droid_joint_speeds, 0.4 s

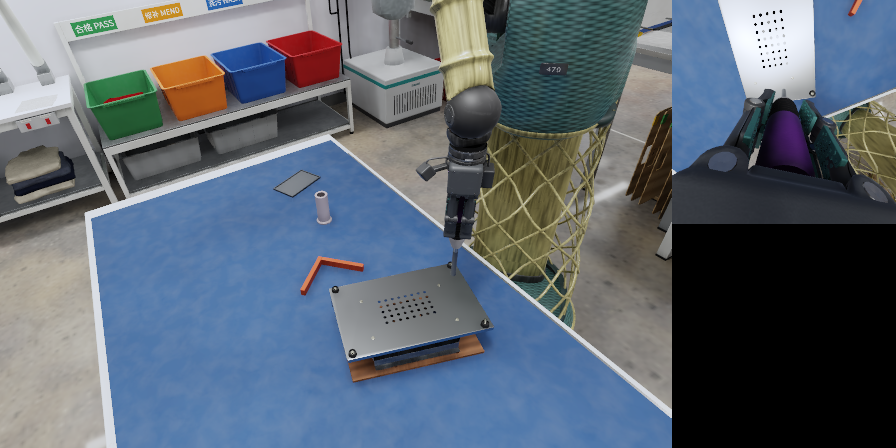R joints 139 6 15 114 -30 -32 -63, 671 -135 292, -1 -2 -100, -99 -14 1, 35. Torso joints 761. Base. Camera 1362 -61 831, -71 -35 -61, -37 92 -9

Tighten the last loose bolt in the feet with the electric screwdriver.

[-0.12, -0.25, -0.05, -0.50, 0.55, -0.28, 0.75, 0.78, 0.000, 0.000, 0.000, 0.000]
